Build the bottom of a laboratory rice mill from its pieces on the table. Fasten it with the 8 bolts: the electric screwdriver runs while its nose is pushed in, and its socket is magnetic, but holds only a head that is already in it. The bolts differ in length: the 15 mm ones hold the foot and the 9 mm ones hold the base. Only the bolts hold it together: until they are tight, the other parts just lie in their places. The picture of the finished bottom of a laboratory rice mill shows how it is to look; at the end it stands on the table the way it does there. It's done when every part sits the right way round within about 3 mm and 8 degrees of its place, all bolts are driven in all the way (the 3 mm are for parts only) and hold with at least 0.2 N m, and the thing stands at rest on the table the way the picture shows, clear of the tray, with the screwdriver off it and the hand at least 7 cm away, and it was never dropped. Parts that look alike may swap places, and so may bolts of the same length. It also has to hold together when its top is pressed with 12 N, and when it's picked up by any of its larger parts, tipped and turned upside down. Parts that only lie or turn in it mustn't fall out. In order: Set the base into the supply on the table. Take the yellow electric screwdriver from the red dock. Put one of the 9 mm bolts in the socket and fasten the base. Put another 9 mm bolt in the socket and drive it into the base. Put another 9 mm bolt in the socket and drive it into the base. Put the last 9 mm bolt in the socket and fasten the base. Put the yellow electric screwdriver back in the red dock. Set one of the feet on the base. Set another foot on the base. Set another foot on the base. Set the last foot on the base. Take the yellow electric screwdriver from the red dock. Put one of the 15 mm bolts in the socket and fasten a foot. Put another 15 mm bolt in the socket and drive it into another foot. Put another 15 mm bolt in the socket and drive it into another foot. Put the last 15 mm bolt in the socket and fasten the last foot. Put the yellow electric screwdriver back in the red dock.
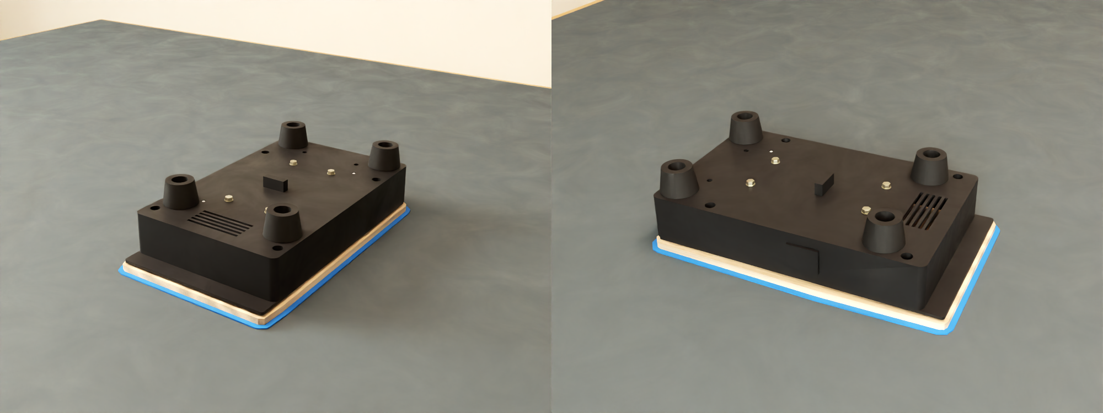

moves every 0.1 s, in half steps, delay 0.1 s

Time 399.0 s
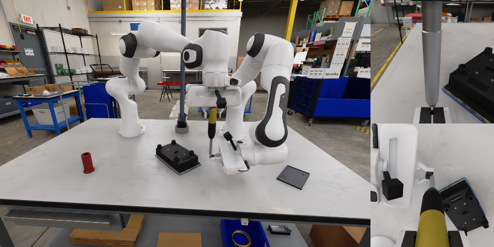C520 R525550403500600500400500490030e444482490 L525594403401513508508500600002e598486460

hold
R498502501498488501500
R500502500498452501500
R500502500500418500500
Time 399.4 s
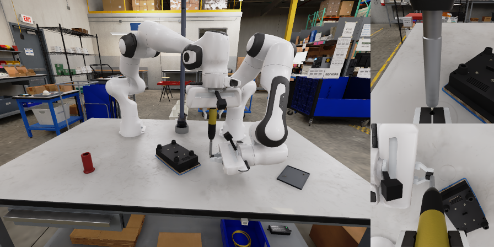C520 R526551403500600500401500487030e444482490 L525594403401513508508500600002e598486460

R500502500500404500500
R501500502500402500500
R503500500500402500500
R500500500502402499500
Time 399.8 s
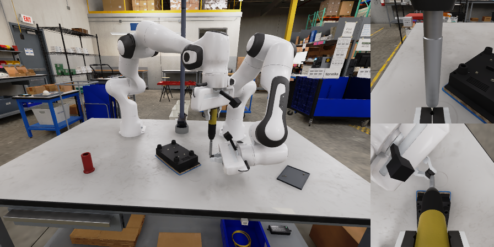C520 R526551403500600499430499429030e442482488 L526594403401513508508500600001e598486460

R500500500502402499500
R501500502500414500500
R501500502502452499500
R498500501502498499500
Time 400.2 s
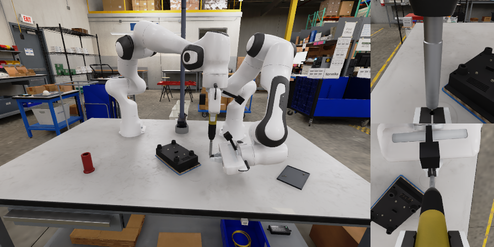C520 R526551403499600499493499400030e440483486 L525594403401513508508500600001e598486460

R498500501502548499500
R501500502502582499500
R501500502502596499500
R500500500502598499500
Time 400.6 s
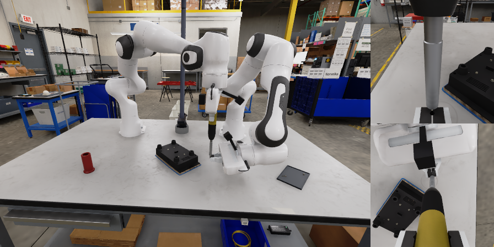C520 R526552403500600499467499406030e441482487 L525594403401513508508500600002e598486460

R500500500502598499500
R500500500500598500500
R500498503500598500500
R498500501500586500500
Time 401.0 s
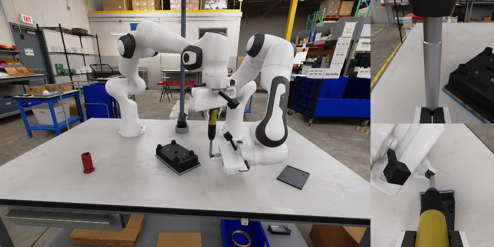C520 R526552403500600500412500452030e442482489 L525594403401513508508500600001e598486460

R500500500501548502500
R502502499501514502500
hold
hold
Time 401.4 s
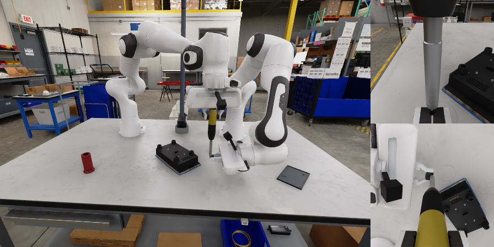C520 R526552403500600500400500490030e444482490 L525594403401513508508500600002e598486460

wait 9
L500500500500500500514
L500500500500500500507
hold
hold
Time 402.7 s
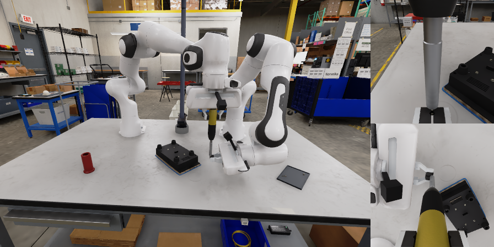C520 R526552403500600500401500490030e444482490 L525594403401513508508500600009e598486460

R502494499
R501492502
R500488500
R500480500
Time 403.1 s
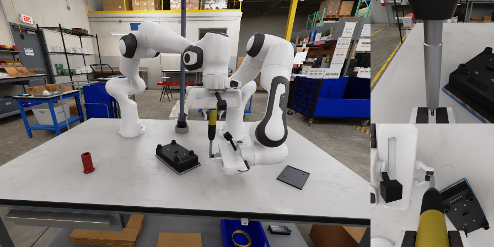C520 R526552403500600500401500490030e444482490 L525594403401513508508500600007e598486460

R491472505
R480466514
R462466526 L504498499
R446470542 L509494498
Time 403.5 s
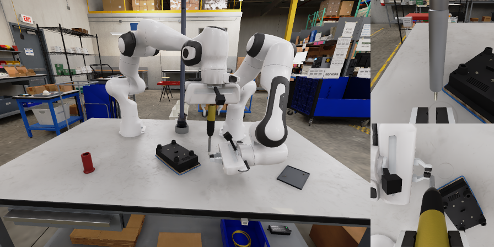C520 R524547405500600500400500490030e442480492 L525594403401513508508500600007e598486460

R433476553 L516492497
R423482561 L521490501
R417490563 L528486500
R420492564 L533484499
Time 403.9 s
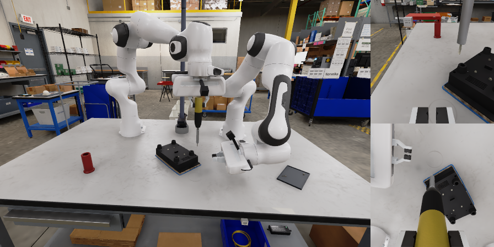C520 R511542415500600499401500490030e431468503 L529593403401513508508500600007e599485461

R424496565 L534484498
R426500567 L530486499
R426508567 L521490501
R428514570 L514494501
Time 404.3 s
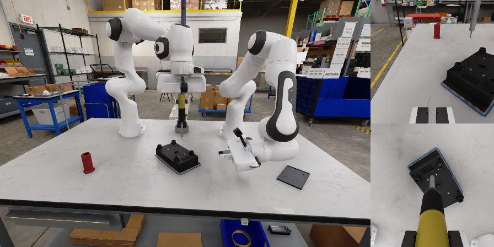C520 R494542429500600499401500490030e419460518 L535589403401513508508500600007e601483463

R429520572 L507496499
R434522573
R437532568
R440546563
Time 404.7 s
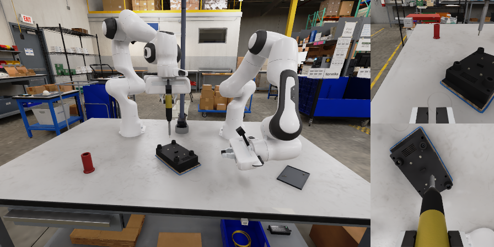C520 R479546444501600499400500490030e408457533 L537589403401513508508500600007e601482464

R447554552
R458554537 L500500500
R471546521
R483534511
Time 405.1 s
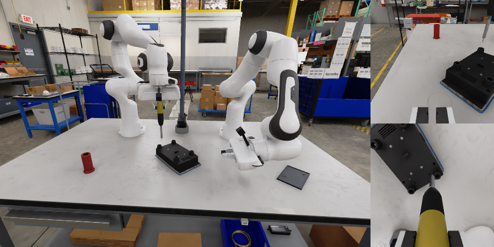C520 R468557455500600499401500490030e402457542 L537589403401513508508500600007e601482464

R492520506
R497508503
hold
hold
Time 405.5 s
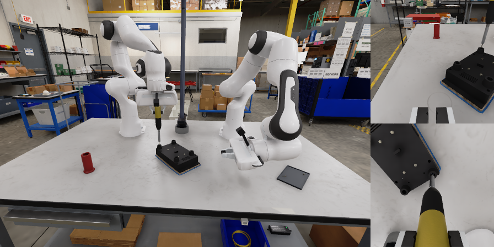C520 R466562457500600500401500490030e402457542 L537589403401513508508500600007e601482464

hold
hold
hold
hold
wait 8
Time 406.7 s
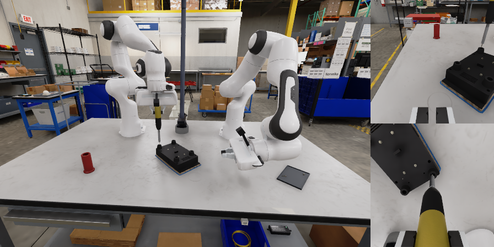C520 R466562457500600500401500490030e402457542 L537589403401513508508500600007e601482464

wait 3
R500500500
R498504501
R497510503
R497510503
R498510501
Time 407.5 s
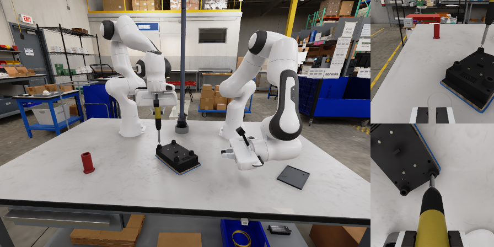C520 R466563457500600500401500490030e402457542 L537589403401513508508500600007e601482464

R500510500
R500514500
R500516500
R500516500
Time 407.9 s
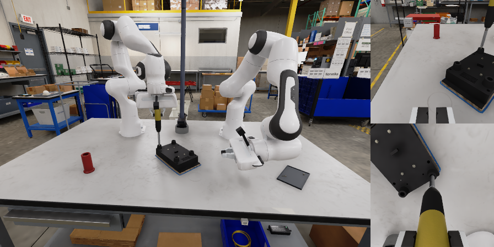C520 R465566457500600500401500490030e403457540 L537589403401513508508500600007e601482464

R500512500
R500512500
R500514500
R500514500
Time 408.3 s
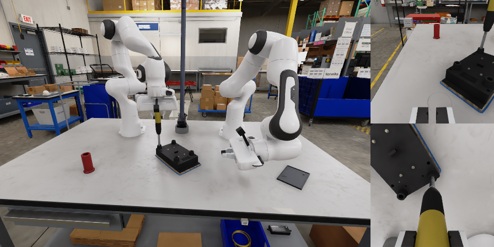C520 R466569457500600500401500490030e405457538 L537589403401513508508500600007e601482464

hold
R498506501
hold
R498508501
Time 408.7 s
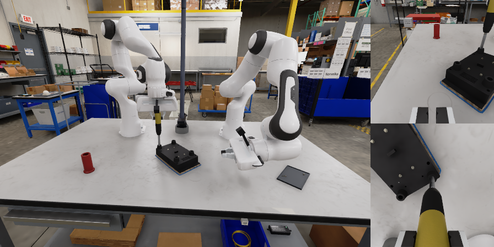C520 R466570457500600500401500490030e405457538 L537589403401513508508500600007e601482464

hold
hold
hold
hold
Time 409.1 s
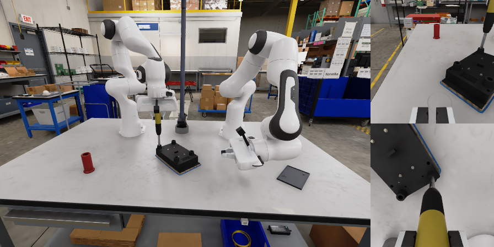C520 R466570457500600500401500490030e405457538 L537589403401513508508500600007e601482464

Re514500504
R500510500
hold
hold
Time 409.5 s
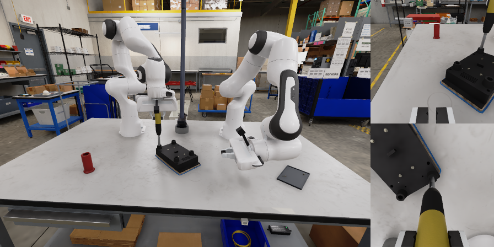C520 R466570457500600500401500490030e406457539 L537589403401513508508500600007e601482464

R498510501
hold
hold
hold
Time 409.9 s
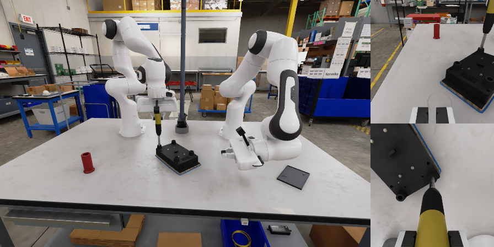C520 R466571457500600500401500490030e407457538 L537589403401513508508500600007e601482464

hold
hold
R498510501
hold
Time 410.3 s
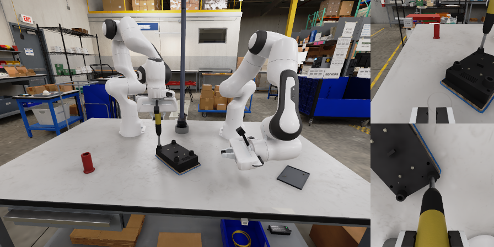C520 R466571457500600500401500490030e407457538 L537589403401513508508500600007e601482464

hold
hold
hold
hold
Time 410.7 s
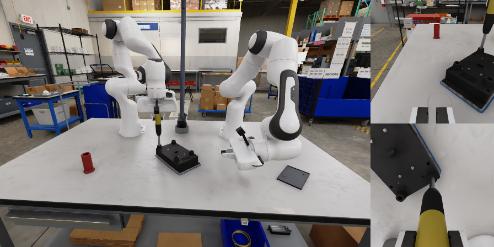C520 R466571457500600500401500490030e407457538 L537589403401513508508500600007e601482464

hold
R498510501
hold
hold
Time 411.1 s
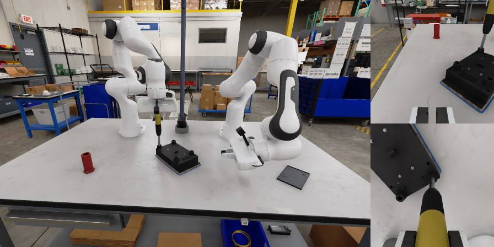C520 R466571457500600500401500490030e407457538 L537589403401513508508500600007e601482464

hold
hold
hold
R500510500
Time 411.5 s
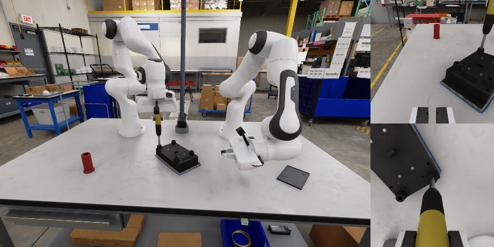C520 R466571457500600500401500490030e407457538 L537589403401513508508500600007e601482464

hold
hold
R498508501
hold
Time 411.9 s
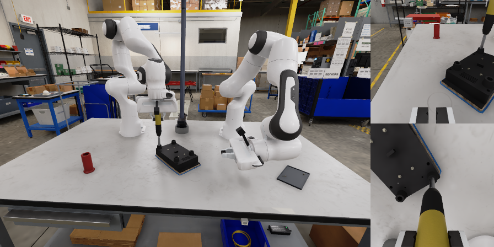C520 R466571457500600500401500490030e407457538 L537589403401513508508500600007e601482464

R498510501
hold
hold
hold
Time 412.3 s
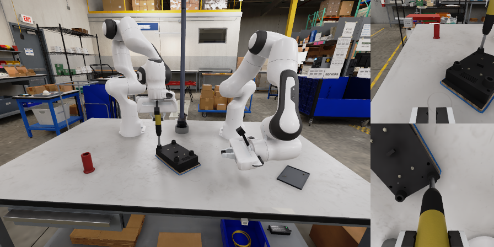C520 R466571457500600500401500489030e407457538 L537589403401513508508500600007e601482464

hold
hold
L506498501
L513498500503500495500
L528496500505498488500
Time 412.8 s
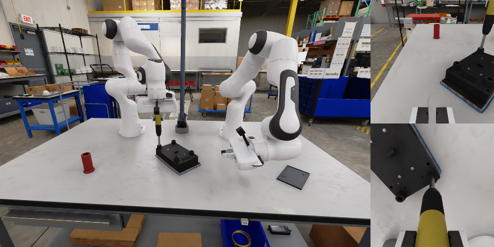C520 R466571457500600500401500490030e407457538 L537588403401513508508500600007e601482464

L545494501510498481500
L569494502514496473500
L586496504517494465500
L596500506519492461500
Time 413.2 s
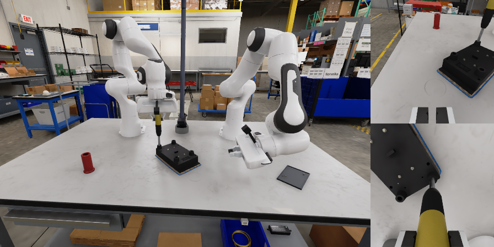C520 R466571457500600500401500490030e407457538 L547588403404525507505492600007e600477469

L603506508521490457500
L607512510521488457500
L610514513518486456500
L611518515518486456500
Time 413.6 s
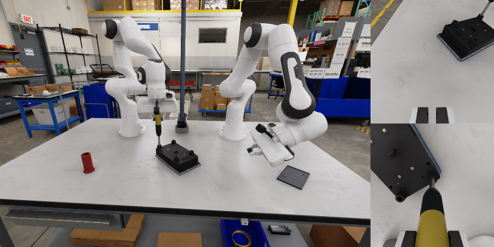C520 R466571457500600500401500490030e407457538 L568588404415552506493477597007e599471478

L611516515517484455500
L608520514517482455500
L604520515514480454500
L604526515513480456500
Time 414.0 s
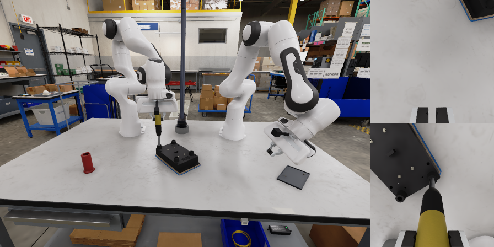C520 R466571457500600500401500490030e407457538 L591592407434575505473470591007e598467483

L608528514510478455500
L606536516510476455500
L598542512507476455500
L590552508505476456500
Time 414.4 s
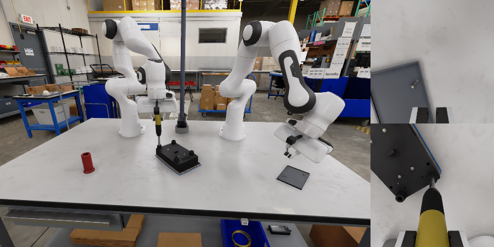C520 R466571457500600500401500490030e407457538 L614598410459591502449475582007e599467484

L584560508504476458500
L572560508502478462500e511526460
L555554507502482467500
L538542505500488474500
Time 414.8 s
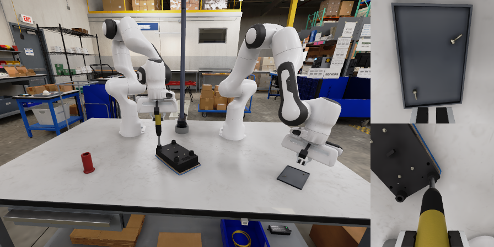C520 R466571457500600500401500490030e407457538 L632609412486599501430490571007e600471478

L521530503499492483500
L511518501500496490500
L503510500
hold
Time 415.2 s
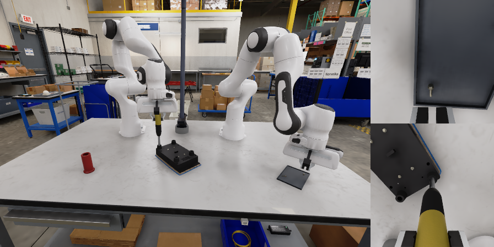C520 R466571457500600500401500490030e407457538 L638615413499600500425499566007e600475472

hold
hold
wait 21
L500504500
L502510499
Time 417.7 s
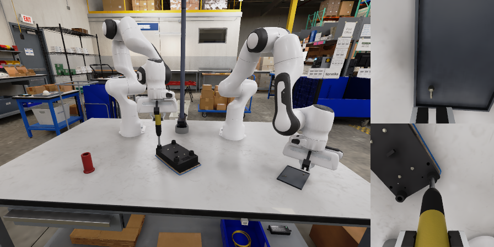C520 R466571457500600500401500490030e407457538 L637616413500600500425500566007e600475472

L503516500
L502516499
L502514499
hold
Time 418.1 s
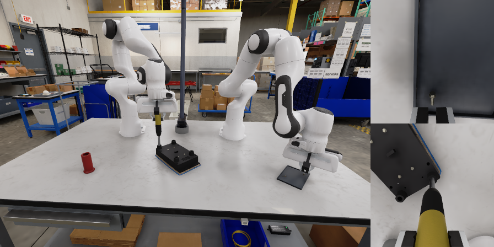C520 R466571457500600500401500490030e407457538 L638619413500600500425500566007e601477470

L500504500
L500502500
L501504502
R498512501 L501506502
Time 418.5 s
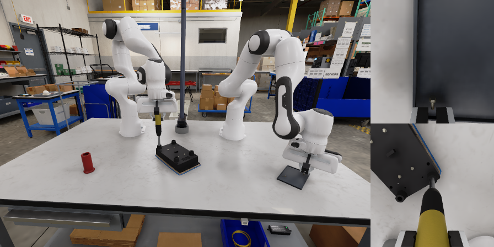C520 R466571457500600500401500490030e407457538 L638620413500600500425500566007e601478469

hold
R498510501 L500504500
L500504500
hold
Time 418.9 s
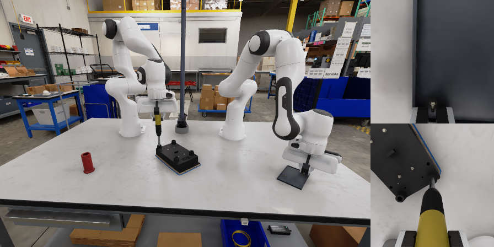C520 R466571457500600500401500490030e407457538 L638621413500600500425500566007e602478468

L500502500
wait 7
L500502500
hold
hold
L500500500
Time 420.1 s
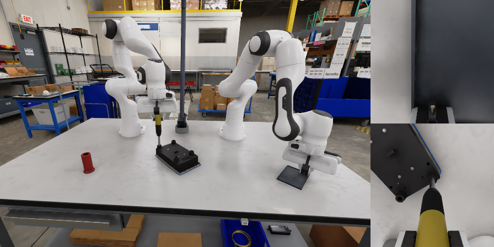C520 R466571457500600500401500490030e407457538 L638622413500600500425500566007e602479468

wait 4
R498512501 L500500500500500500493
hold
hold
hold
R498510501
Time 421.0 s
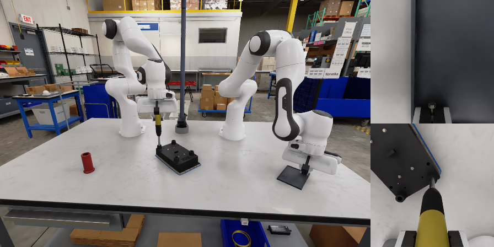C520 R466571457500600500401500490030e407457538 L638622413500600500425500566002e602479468

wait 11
R498508501 L500498500
R498504501 L498492501
R498498501 L496482501500502500500
R498492501 L492470499500504500500
R498482501 L481456495500510500500
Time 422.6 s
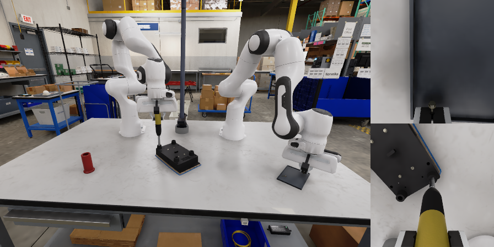C520 R466571457500600500401500490030e407457538 L637619413500600500425500567002e601478469

R500470500 L466444494500514500500
R508452494 L450440492500516503500
R517444483 L434440492502520509500
R530438470 L417448491501522517500
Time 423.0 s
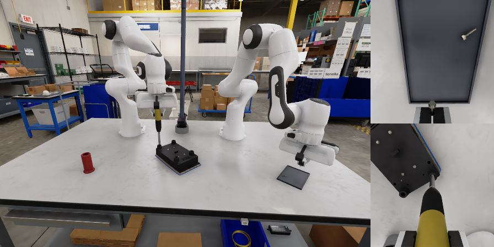C520 R466564456500600500401500490030e405457541 L629608412498600500433499574002e596471477

R538442458 L406456487501524523500
R549446446 L399466485500524531500
R558450439 L396468485499524540500
R564458434 L396472485497522547500
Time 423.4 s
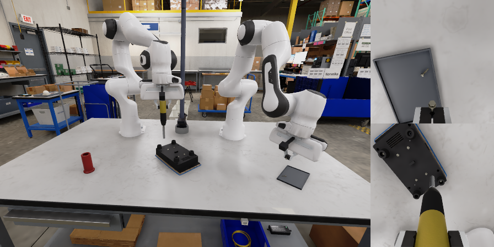C520 R475552447500600500400500490030e407457537 L609599409481598501448489584002e593465485

R569468430 L394476484496522548500
R572476430 L390480487494522549500
R573478432 L389484491492520550500
R574484433 L391486491490518550500
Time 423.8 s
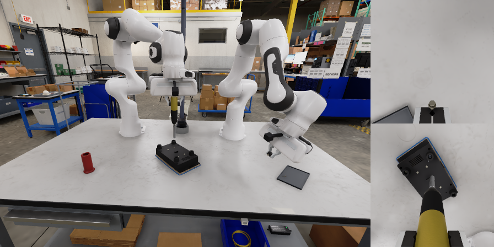C520 R490545432499600500401499490030e416458523 L587594407450587504468478592002e592465486

R575494430 L393488490490518550500
R575500430499500498500 L393492487487518550500
R576496432 L392494489487516550500
R578494438 L391498491485512551500
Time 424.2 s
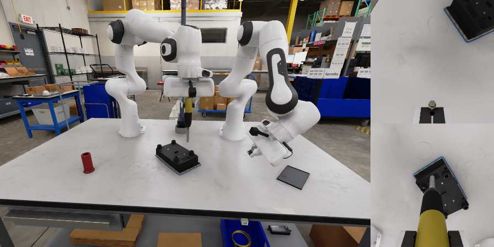C520 R505544417500600500400500490030e426465506 L564591405425565506489478597002e592468481

R578498443 L391504491484510550500
R571504454 L396508493484510550500
R559506464 L402508495483508548500e521548444
R544504474 L416508499483504542500
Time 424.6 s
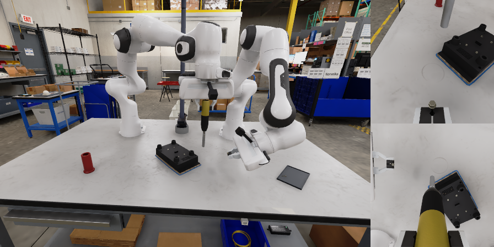C520 R520544407500600500400500490030e436476493 L542592404407537508504488599002e593475471

R530504483 L429508499487502537500
R518502490 L445508499490500526500
L463510497494500518500
L479504497
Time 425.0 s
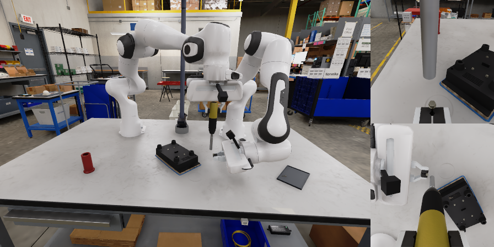C520 R526545403500600500400500490030e442482488 L528593404402516508508499600002e596483462

hold
hold
hold
hold
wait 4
